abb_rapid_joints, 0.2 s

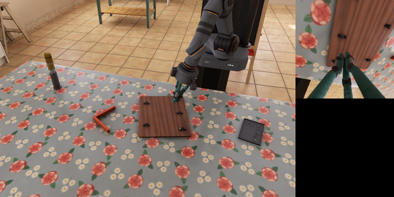R joints -21 46 23 125 -36 33 95, 474 -141 58, 0 -25 -97, 97 -22 5, 9. Torso joints 658. Base. Camera 1396 16 766, -76 -25 -60, -31 95 -1
MoveAbsJ [-21.5,46.5,23.3,125.4,-36.4,33.0,94.7], vmax, fine, tool0;
g_MoveTo 9.4;
Set_torso [657.9];
Set_base [0.0,0.0,0.0];

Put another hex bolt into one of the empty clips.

MoveAbsJ [-22.6,44.9,23.3,127.2,-45.1,32.4,88.8], vmax, fine, tool0;
g_MoveTo 7.4;
Set_base [0.0,-0.2,0.0];
